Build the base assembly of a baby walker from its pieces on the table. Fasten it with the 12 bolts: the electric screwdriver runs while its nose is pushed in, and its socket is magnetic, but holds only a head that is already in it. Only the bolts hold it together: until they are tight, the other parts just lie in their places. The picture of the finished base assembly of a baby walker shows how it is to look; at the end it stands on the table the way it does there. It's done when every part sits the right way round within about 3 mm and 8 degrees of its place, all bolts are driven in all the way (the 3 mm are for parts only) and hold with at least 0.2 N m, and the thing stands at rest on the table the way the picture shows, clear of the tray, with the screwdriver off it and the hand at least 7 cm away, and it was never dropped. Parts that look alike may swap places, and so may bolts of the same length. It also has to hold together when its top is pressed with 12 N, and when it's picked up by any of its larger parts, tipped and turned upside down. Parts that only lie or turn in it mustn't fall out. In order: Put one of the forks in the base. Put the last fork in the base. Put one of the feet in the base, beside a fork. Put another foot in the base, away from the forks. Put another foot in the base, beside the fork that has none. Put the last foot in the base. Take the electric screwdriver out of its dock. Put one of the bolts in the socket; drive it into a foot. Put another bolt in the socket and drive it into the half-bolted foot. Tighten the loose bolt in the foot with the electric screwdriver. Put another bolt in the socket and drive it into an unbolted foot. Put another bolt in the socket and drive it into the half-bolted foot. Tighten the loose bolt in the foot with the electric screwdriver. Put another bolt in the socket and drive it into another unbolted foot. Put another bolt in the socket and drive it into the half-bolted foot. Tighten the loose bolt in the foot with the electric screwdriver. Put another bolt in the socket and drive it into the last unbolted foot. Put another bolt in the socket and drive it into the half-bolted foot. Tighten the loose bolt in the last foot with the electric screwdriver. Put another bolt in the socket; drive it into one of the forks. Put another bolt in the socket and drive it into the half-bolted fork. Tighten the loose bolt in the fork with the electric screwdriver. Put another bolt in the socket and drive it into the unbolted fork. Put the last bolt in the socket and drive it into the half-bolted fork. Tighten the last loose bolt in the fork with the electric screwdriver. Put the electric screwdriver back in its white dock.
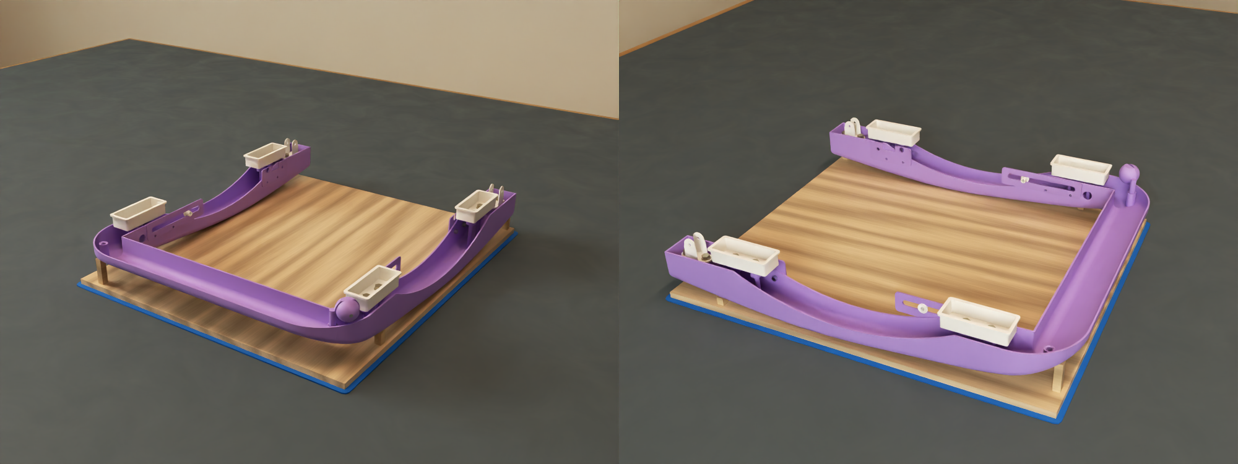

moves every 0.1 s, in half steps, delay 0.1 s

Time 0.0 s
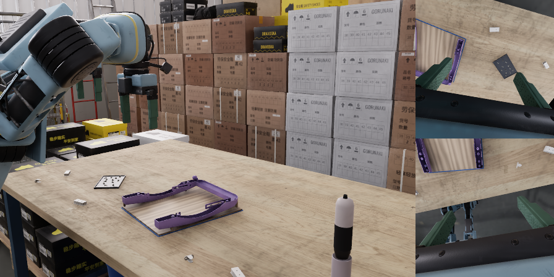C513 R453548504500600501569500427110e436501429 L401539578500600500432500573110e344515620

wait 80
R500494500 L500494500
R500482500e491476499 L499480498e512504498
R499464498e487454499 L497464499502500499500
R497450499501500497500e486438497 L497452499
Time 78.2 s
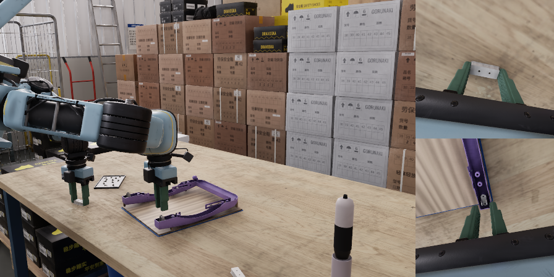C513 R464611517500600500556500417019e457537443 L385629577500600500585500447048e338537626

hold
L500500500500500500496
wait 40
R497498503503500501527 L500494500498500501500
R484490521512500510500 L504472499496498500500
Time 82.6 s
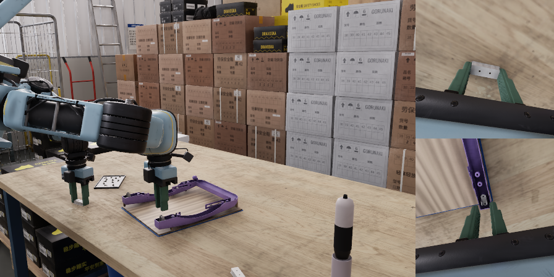C513 R463611518500600501556501417021e457537442 L385629577500600499585500447046e338537626

R473480540524498519500 L510450498490492495500
R462468557538498526500 L522448491473482491500
R453458567544498532500 L533458485458474486500
R450454571548496535500 L541464484452470482500
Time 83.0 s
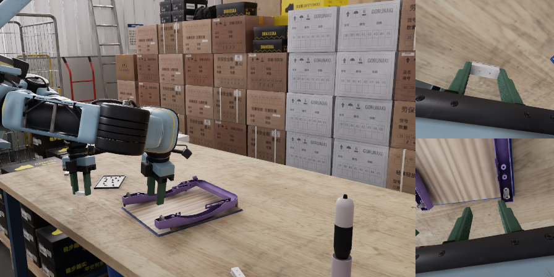C513 R455604529481595525554531422046e456538440 L390619575508598481590485459046e331535631

R450452571548496535500 L544466485450468483500e445528523
R448452571548498535500 L542466486450468483500
R447452574550498535500 L543464488450470483500
R447452574550498535500 L542466486449472485500
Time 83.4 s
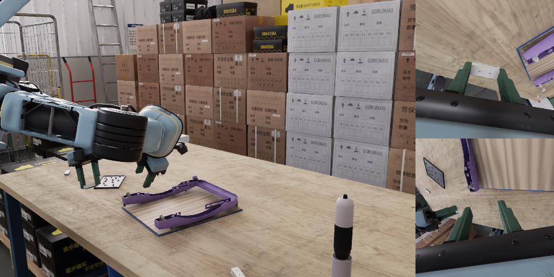C513 R444594544457572554543569442046e455542439 L399611572528583452592463490046e319543634

R451450572549498533500 L544462487448474488500
R453452567546498532500e496540519 L543460488446476488500
R458456559542500531500 L541458489445478491500
R470464546533500524500 L541458489442480494500
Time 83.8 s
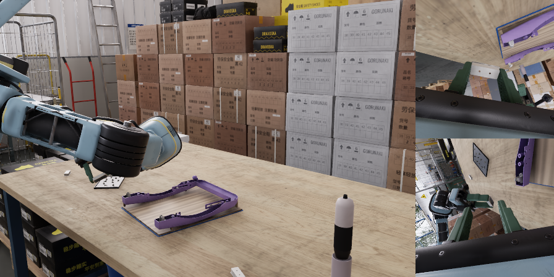C513 R434583558443539573523592469046e454550443 L409602570545556431588458523046e313555633

R480476531524500517500 L541460491442484494500
R491488516 L539460491442486494500e497574465
L537460490440490495500
R500498500502500499500 L536458493439492498500
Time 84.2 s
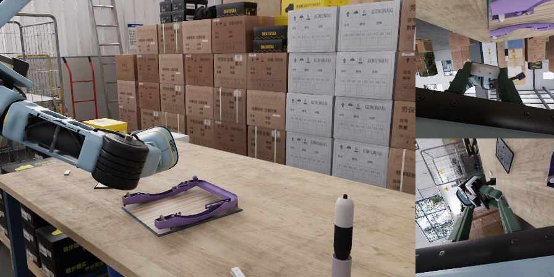C513 R431580563441527576516596479046e453555445 L417593568555521419583471548046e312571625

R500500500 L536458493441492497500e514576435
L535460495443494496500e516578423
L531464497447494497500e517570421
L525472497459494499500e515552432
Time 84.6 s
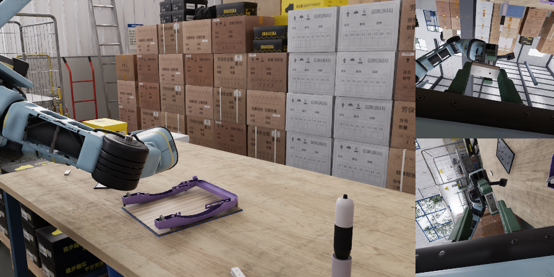C513 R431580563441526576516596480046e453556445 L425584568559484421579492560046e316587610

L516480498472496500500
L508490499485498499500e507518474
hold
L500500500
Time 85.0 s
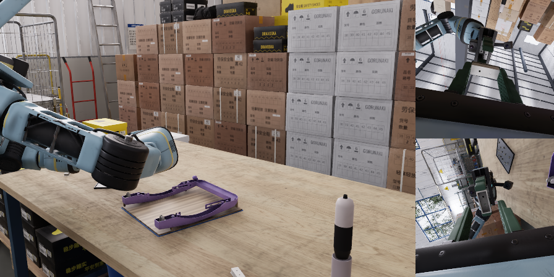C513 R431580563441526576516596479046e453556445 L427582568560473425578500562046e317592604

hold
hold
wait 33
R500500500500500500496
R492504512
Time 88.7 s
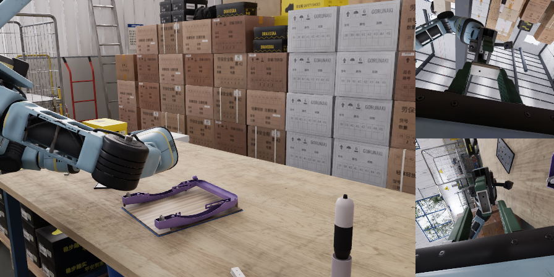C513 R431580563441526576516596480046e453555445 L427582567560473425578500562046e317592604

R483508524498498501496
R479508529498498501496
R480508527500500500496
R487506516500500500496e503498514
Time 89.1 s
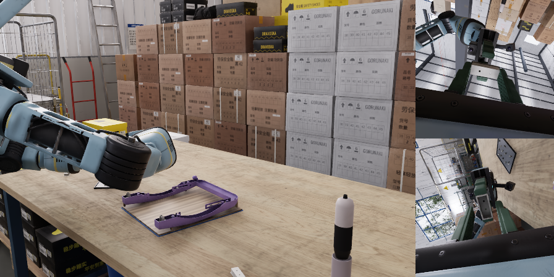C513 R427582568440527576516596479036e453558450 L427582568560473425578500562046e317592604

hold
hold
R500502500500500500496
hold
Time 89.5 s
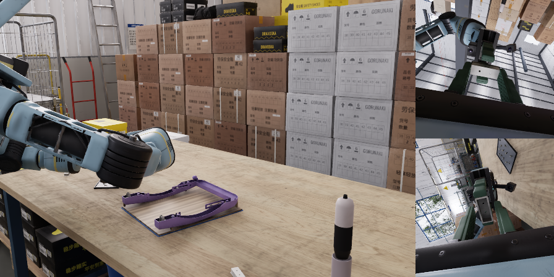C513 R427582569440527576516596479030e454557451 L427582567560473425578500562046e317591604

R500500500500500500496
hold
R500500500500500500496
hold
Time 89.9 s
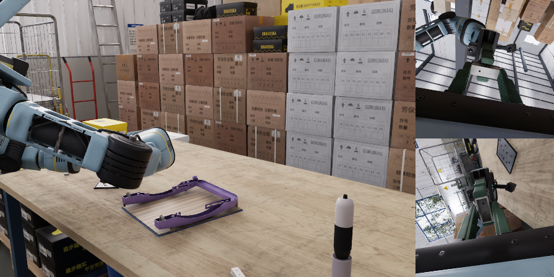C513 R427582569440527576516596479022e454557451 L427582567560473425578500562046e317591604

R500500500500500500496
hold
R500500500500500500496
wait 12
L500500500500500500515
hold
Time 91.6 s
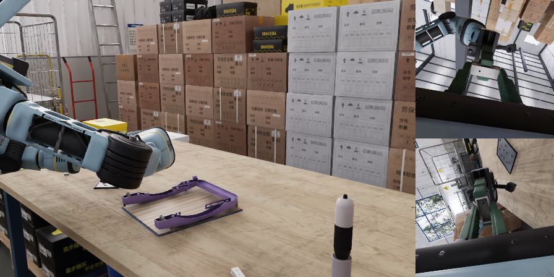C513 R427582569440527576516596479020e454557451 L427582567560474425578500562046e317591604

hold
hold
R503500497 L499502503
R518498480497500497500 L487506516e489506500
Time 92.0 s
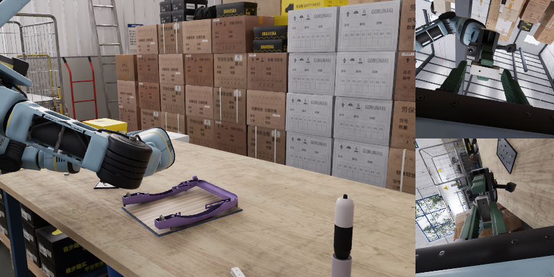C513 R427582568440527576516596479020e453557451 L427582568560473425578500562061e317591604

R536498459491502493500 L472512534503500503500e474508504
R553518448476502481500 L458514548516500513500
R567542445459500471500 L449512556533500524500
R580554446448500466500 L446510561541500529500
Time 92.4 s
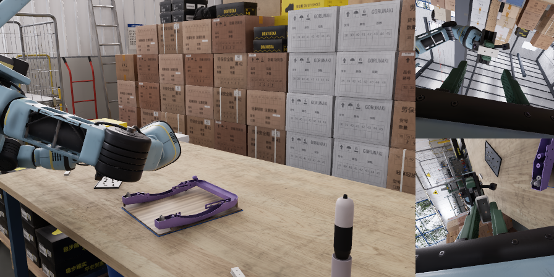C513 R438586558446547570528588463020e455548445 L419584577562489422578500562061e308588611

R586554446448502464500 L446512559543500533500
R587552441448504464500 L447512557543502535500e454414582
R584550440447504462500 L447512557545502534500
R581548439449502462500e512468525 L446510559545500534500
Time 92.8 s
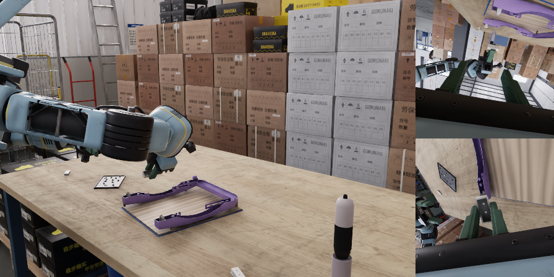C513 R456597546464582546547558434020e457540447 L407587589559530425578500562061e297571629

R581546439449502462500 L444508562543500535500
R581544439450502464500 L446508561543500533500
R577540443452502465500 L451508555539502530500
R562532455461502472500 L460506545530502523500e492450518
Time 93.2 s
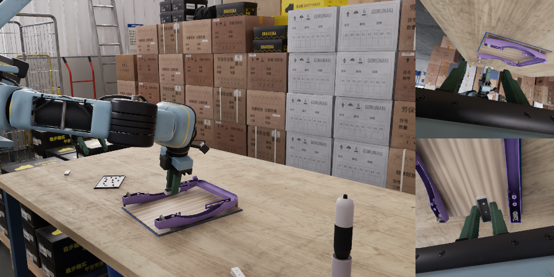C513 R474607533490599513556516419020e459536453 L395589602548564440578500562061e291556636

R543522466473502480500 L472504532522500517500
R521512483485500489500 L485502516512500510500
R506506493 L495500504
R500502500499500498500
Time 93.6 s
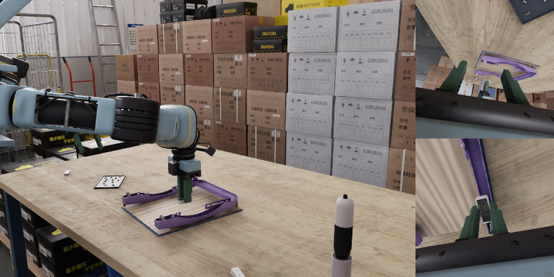C513 R480610529500600500557500418020e460536457 L391589606542574447578500562061e291551638

hold
hold
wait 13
R497502497
R480512486
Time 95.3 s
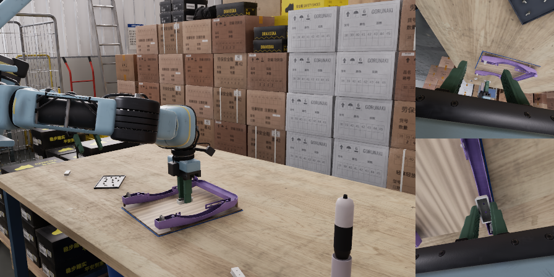C513 R480610529500600500556500417020e460536456 L391589606542574447579500562061e291551638

R467522476
R467528476e496502478
R474530482
R486526491
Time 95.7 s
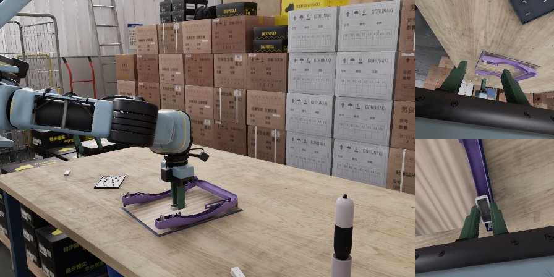C513 R474615524500600500556500417020e459537452 L391589606542574447579500562061e291551638

R494518496
R500510500
hold
hold
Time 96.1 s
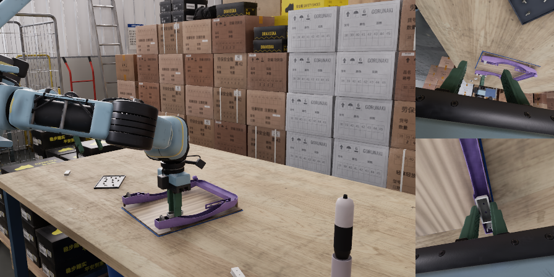C513 R472618524500600500556500417020e459538452 L391589606542574447579500562061e291551638

hold
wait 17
R500504500500500500514
R500504500500500500512
hold
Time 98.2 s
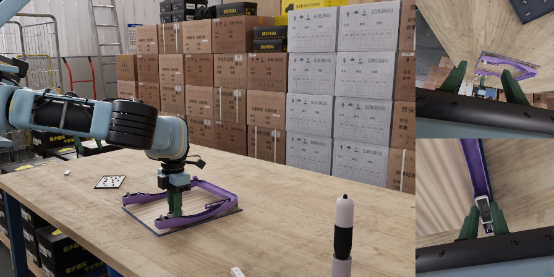C513 R472618524500600500556500417033e459538452 L391589606542574447579500562061e291551638

hold
R500494500
R503478501
R503466501
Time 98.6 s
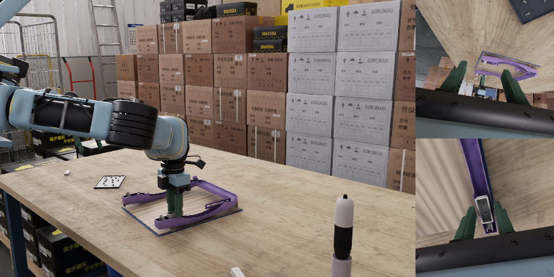C513 R473616524500600500556500417032e459538451 L391589606542574447579500562061e291551638

R500466500
R498474501
hold
R500496500
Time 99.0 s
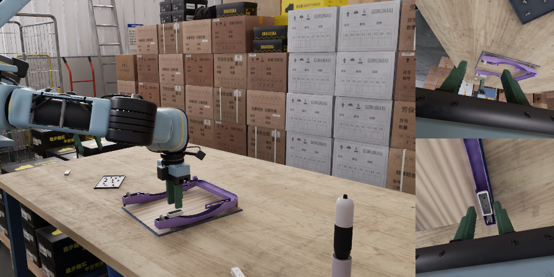C513 R472611524500600500556500417032e459536450 L391589606542574447579500562061e291551638

hold
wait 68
B504496500
B510489500
B516482500
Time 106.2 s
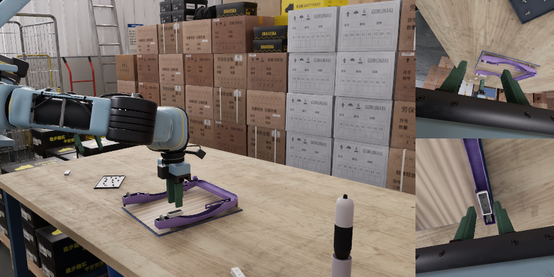C513 R474610524501600500556500417032e461536450 L393589606542574447578500562061e293551638

B522477500
B526472500
B529469500
B531466500
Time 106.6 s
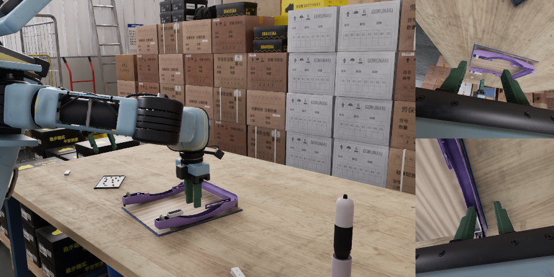C513 R491611523500600500556500417032e477536449 L409589605542574447579500562061e309551637

R502502499 B532465500
B532466500
B530468499
B527471499
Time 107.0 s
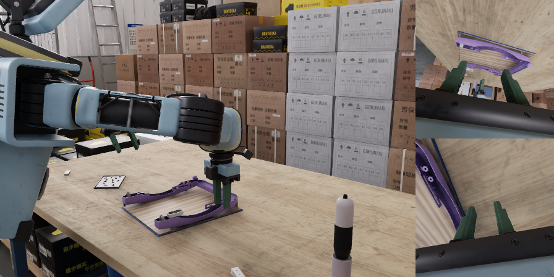C513 R512611521500600500556500417032e497536448 L430589604542574447579500562061e330551635

B523476500
B518481500
B512487500
B506493500
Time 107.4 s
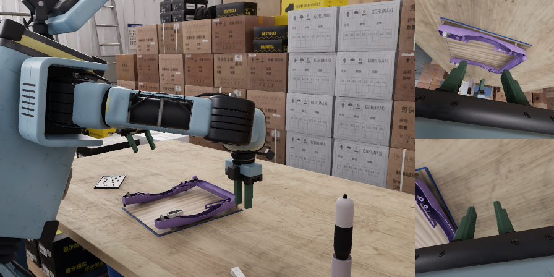C513 R524611520500600500556500417032e509536447 L442590603541574447579500562061e342551634

hold
hold
hold
hold
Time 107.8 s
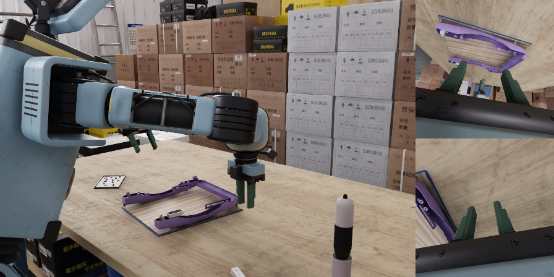C513 R524611520500600500556500417032e510536447 L442589603542574447579500562061e342551634

hold
hold
hold
hold
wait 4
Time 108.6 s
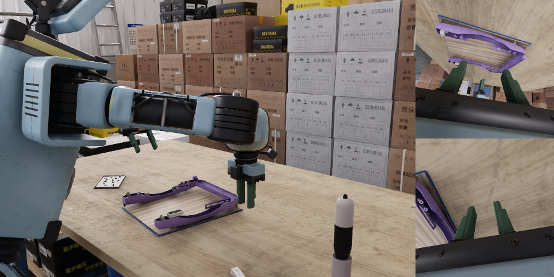C513 R524611520500600500556500417032e510536447 L442589603542574447579500562061e342551634

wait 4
L491502505501498502515
L469510520503492507500
L447518535503486514500
L428522547505480519500
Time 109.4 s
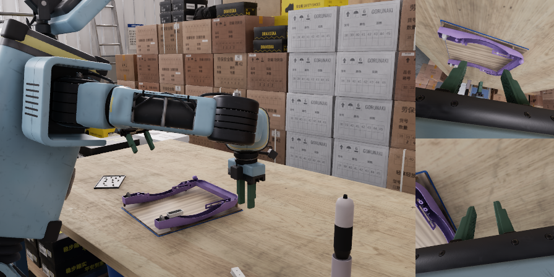C513 R524611520500600500556500417032e510536447 L436591607541577450575503566061e337550635

L417526551506478521500
L413528553507478523500
L412530555507478523500e436474495
L411530558507478523500
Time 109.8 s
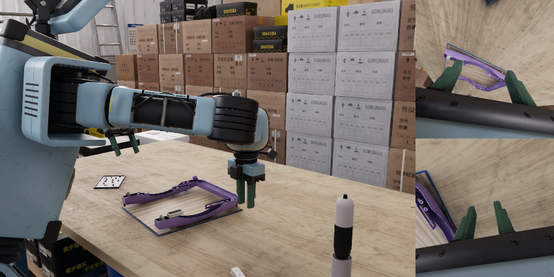C513 R524611520500600500556500417032e510536447 L417597618535585461561511578076e322545633

L410530560507476523500
L409528558507476523500
L409528558508476521500
L411528558510476520500
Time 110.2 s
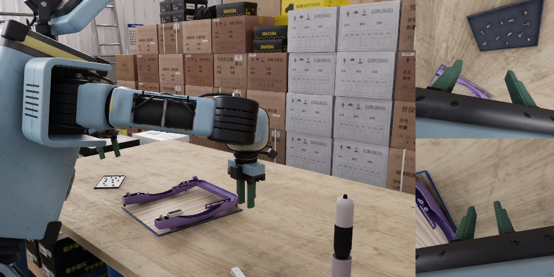C513 R524611520500600500556500417032e510536447 L397604631526592470544516589076e309540630

L413528557510476520500
L411528558509474518500
L411526560511474517500
L412526561513474517500
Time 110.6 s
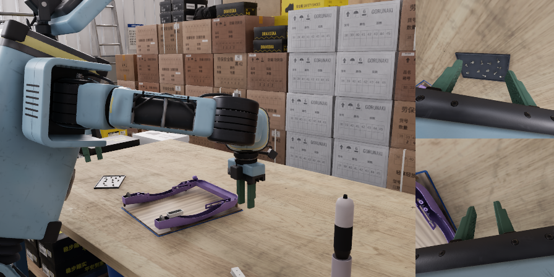C513 R524611520500600500556500417032e510536447 L378610643518597481524514596076e299536625

L414528561513474517500
L413528559513474517500
L414526556512474515500
L413524553512474515500
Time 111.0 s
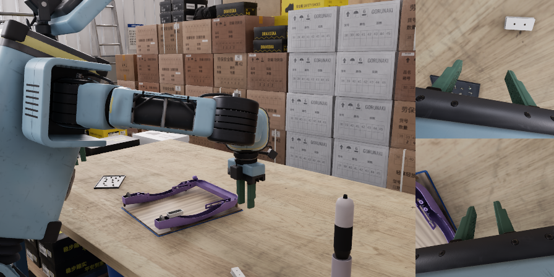C513 R524611520500600500556500417032e510536447 L359616656509599493503507600076e293533622

L424520546509478514500
L443516535509484512500
L464512522507488508500
L483506511
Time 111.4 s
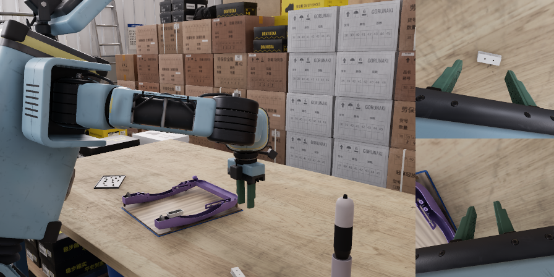C513 R524611520500600500556500417032e510536447 L345619663501600500489500599076e291531620

hold
hold
hold
hold
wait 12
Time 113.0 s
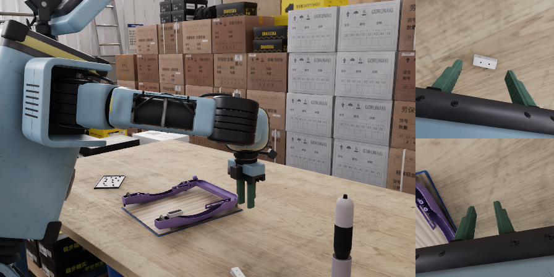C513 R524611520500600500556500417032e510536447 L345620664501600500488500599076e291531620

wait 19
L500500500500500500496
L503512501
L504528500500500500496
L503534501
L501530502500500500496
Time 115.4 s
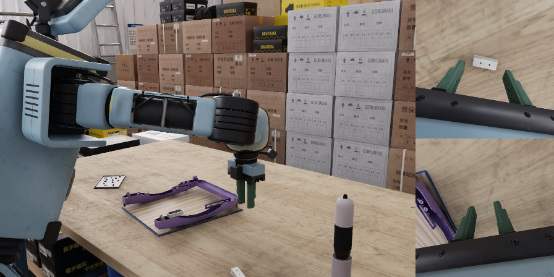C513 R524611520500600500556500417032e510536447 L345623664500600500488500599068e292533621

L500524500
L500522500
L500516500
hold
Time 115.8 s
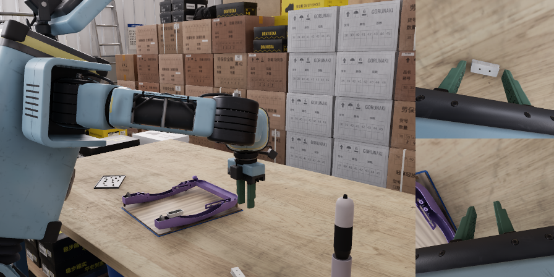C513 R524611520500600500556500417032e510536447 L346629664501600500488500599064e293535622

L500500500
L500500500500500500496
hold
L500500500500500500496
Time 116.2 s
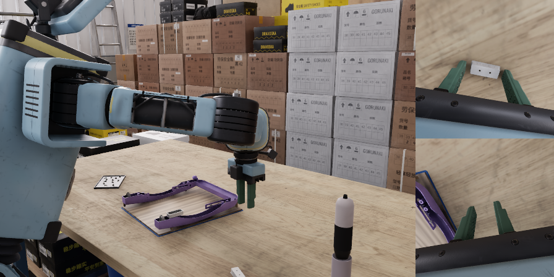C513 R524611520500600500556500417032e510536447 L345629664501600500488500599060e293535622

L500500500500500500496
L500500500500500500496
L500500500500500500496
L500500500500500500496
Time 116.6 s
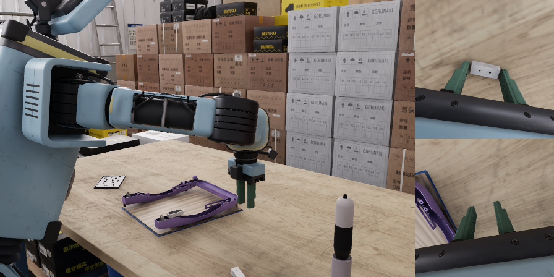C513 R524611520500600500556500417032e510536447 L345629664501600500489500599052e293535622

L500500500500500500496
L500500500500500500496
L500500500500500500496
hold
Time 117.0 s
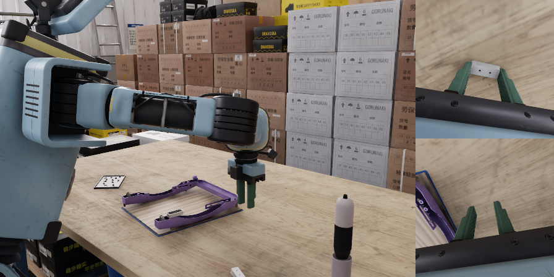C513 R524611520500600500556500417032e510536447 L346629664501600500489500599046e293535622

L500500500500500500496
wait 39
R497500503501500502514 L500494500
R481494522508496510500 L505472496499500498500
R461488543515494518500 L515452490498502494500
R444482562522492528500 L544452470491508482500
R432478575526490535500e503508525 L574462448487514471500
